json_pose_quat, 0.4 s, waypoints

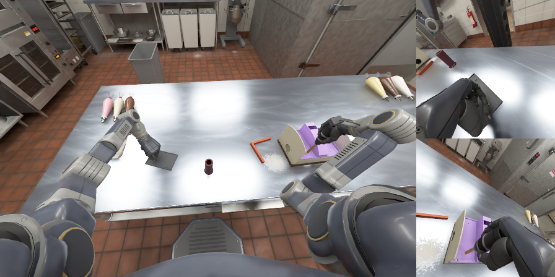R 414 -508 213, 2 -1 -100, 94 -34 2, 27, tips 16 27 124, 23 70 125, 6 69 124, -10 43 56, -22 41 51. L 486 272 6, -12 15 -98, 61 79 5, 0, tips 18 -40 106, 20 -52 108, 7 -45 64, -10 -42 57, -22 -41 52. Base. Camera 108 -6 674, 59 -4 -80, -7 -100 0
{"right": {"position": [0.414, -0.508, 0.213], "rotation": [0.009, 0.818, 0.575, 0.004], "gripper": 0.027, "thumb": [0.016, 0.027, 0.124], "index": [0.023, 0.070, 0.125], "middle": [0.006, 0.069, 0.124], "ring": [-0.010, 0.043, 0.056], "little": [-0.022, 0.041, 0.051]}, "left": {"position": [0.486, 0.272, 0.006], "rotation": [0.079, -0.319, -0.943, -0.051], "gripper": 0.000, "thumb": [0.018, -0.040, 0.106], "index": [0.020, -0.052, 0.108], "middle": [0.007, -0.045, 0.064], "ring": [-0.010, -0.042, 0.057], "little": [-0.022, -0.041, 0.052]}, "base": [0.000, 0.000, 0.000]}

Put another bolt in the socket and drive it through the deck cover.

{"right": {"position": [0.414, -0.508, 0.214], "rotation": [0.010, 0.818, 0.575, 0.004], "gripper": 0.012, "thumb": [0.018, 0.056, 0.113], "index": [0.021, 0.055, 0.121], "middle": [0.007, 0.055, 0.119], "little": [-0.021, 0.041, 0.052]}, "left": {"position": [0.485, 0.272, 0.014], "thumb": [0.018, -0.043, 0.104], "index": [0.020, -0.048, 0.106], "little": [-0.021, -0.041, 0.052]}}
